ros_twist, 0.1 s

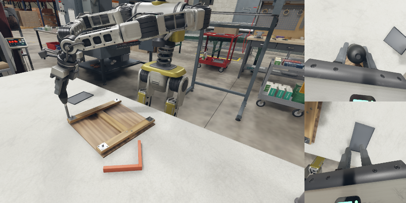R 410 -311 172, 0 0 -100, 58 -82 0, 24. L 570 -154 180, 21 -36 -91, -86 -50 0, 36. Base. Camera 857 522 481, -73 -49 -48, -58 82 4

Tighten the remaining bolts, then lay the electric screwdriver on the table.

right_twist: {linear: {x: 0.000, y: 0.000, z: 0.000}, angular: {x: 0.00, y: 0.00, z: 0.00}}
right_gripper: {position: 0.024}
left_twist: {linear: {x: 0.000, y: 0.000, z: 0.000}, angular: {x: 0.00, y: 0.00, z: 0.00}}
left_gripper: {position: 0.025}
cmd_vel: {linear: {x: 0.000, y: 0.000}, angular: {z: 0.00}}
